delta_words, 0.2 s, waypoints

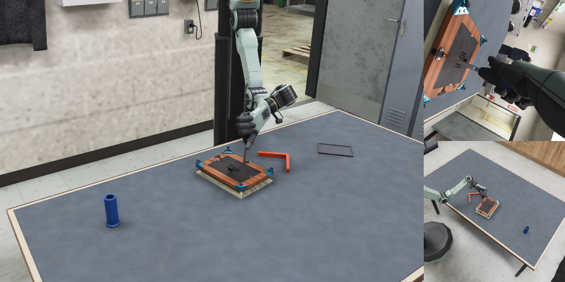R 82 653 1425, -93 34 12, -10 8 -99, 0, tips 81 114 94, 28 40 87, 7 37 71, -16 37 60. Base. Camera 836, 0 44 90, 100 -1 0

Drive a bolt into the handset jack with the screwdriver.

R right 1 up 11 away 1 tipaway 0t498500501i500501493m500504498r500502498 B500500500
